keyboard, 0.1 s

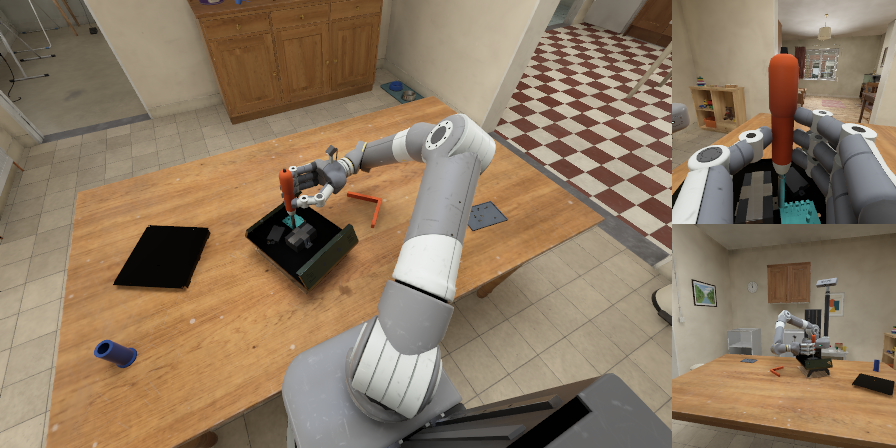R -119 557 533, -76 -3 -65, -65 3 76, 23, tips 0 -26 175, 30 20 178, 0 20 178, -30 21 178. Base. Camera 774, 0 79 62, 100 0 0

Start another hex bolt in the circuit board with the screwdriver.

> r3 x15
